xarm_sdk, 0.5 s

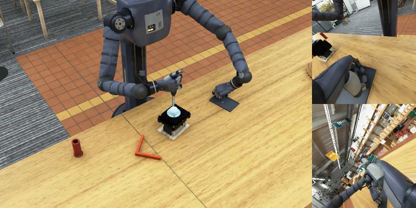R 527 -141 324, -24 96 12, 97 22 13, 0, tips 68 94 79, 21 38 76, 6 30 66, -11 29 65, -28 40 74. L 535 171 8, -17 10 -98, 56 83 -2, 2, tips 17 -35 106, 18 -60 108, 6 -44 74, -10 -40 66, -21 -39 59. Base. Camera 1607 -1094 1415, -60 44 -67, 60 80 -1
right.set_servo_cartesian([527.1, -141.1, 324.5, 47.2, -80.0, -123.8])
right.set_gripper_position(0)
right.move_thumb(67.7, 94.0, 79.1)
right.move_index(21.2, 37.7, 75.8)
right.move_middle(5.5, 29.8, 66.1)
right.move_ring(-10.7, 28.6, 65.1)
right.move_little(-28.0, 40.4, 74.4)
left.set_servo_cartesian([535.4, 170.5, 8.1, -179.1, -11.4, 145.5])
left.set_gripper_position(19)
left.move_thumb(17.4, -34.6, 106.0)
left.move_index(18.4, -59.7, 108.2)
left.move_middle(6.4, -43.7, 73.7)
left.move_ring(-9.7, -40.0, 65.9)
left.move_little(-21.3, -38.6, 59.4)
base.move(0.0, 0.0, 0.0)

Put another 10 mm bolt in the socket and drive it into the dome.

right.set_servo_cartesian([526.8, -141.1, 325.0, 48.7, -80.2, -125.3])
right.move_thumb(63.8, 96.0, 79.7)
right.move_index(21.2, 37.6, 71.4)
right.move_middle(5.4, 31.0, 60.3)
right.move_ring(-10.8, 29.9, 60.3)
right.move_little(-28.2, 40.7, 72.4)
left.set_servo_cartesian([535.5, 168.9, 1.8, -179.1, -11.8, 140.9])
left.move_thumb(17.4, -35.1, 105.7)
left.move_index(18.4, -59.5, 107.7)
left.move_middle(6.4, -43.8, 73.6)
left.move_ring(-9.7, -40.3, 65.6)
left.move_little(-21.2, -38.6, 59.5)
